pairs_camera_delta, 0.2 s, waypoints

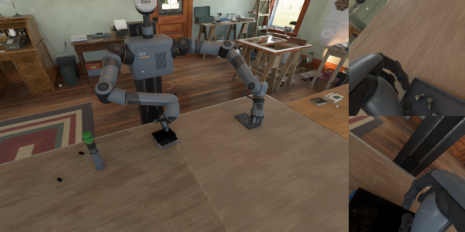R -58 78 1050, 1 80 60, -32 -57 76, 0, tips 17 34 108, 25 55 110, 6 45 63, -14 43 56. L 495 47 1084, 1 80 60, 12 -60 79, 5, tips 17 -31 108, 25 -61 109, 6 -44 75, -13 -40 67. Base. Camera 722, -2 -80 -60

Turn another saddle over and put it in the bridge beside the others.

R: position x=+0 y=+2 z=+1 thumb thumb_x=+2 thumb_y=+7 thumb_z=-4 index index_x=-1 index_y=-7 index_z=-4 middle middle_x=+0 middle_y=+0 middle_z=+0 ring ring_x=+0 ring_y=+0 ring_z=+0 | L: position x=+0 y=+0 z=+0 rotation rx=-0.1 ry=+0.5 rz=-0.1 grip=-1 thumb thumb_x=+0 thumb_y=+0 thumb_z=+0 index index_x=+0 index_y=+0 index_z=+0 middle middle_x=+0 middle_y=+0 middle_z=+0 ring ring_x=+0 ring_y=+0 ring_z=+0 | base forward=+0 left=+0 turn_left=+0.0
